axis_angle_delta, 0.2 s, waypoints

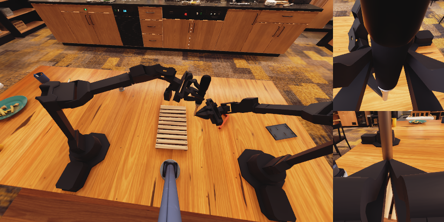R 245 -109 188, -26 96 -11, 96 26 -1, 0. L 241 -100 327, -19 -91 -37, -98 21 -1, 29. Camera -87 8 659, 58 6 -81, 11 -99 0

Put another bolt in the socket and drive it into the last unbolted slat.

right position: 0.0 0.0 0.0; rotation: 0.46 0.33 -0.82 0.1; gripper: 1.4
left position: -0.4 -0.1 0.0; rotation: 0.03 0.85 -0.52 0.5; gripper: 2.4
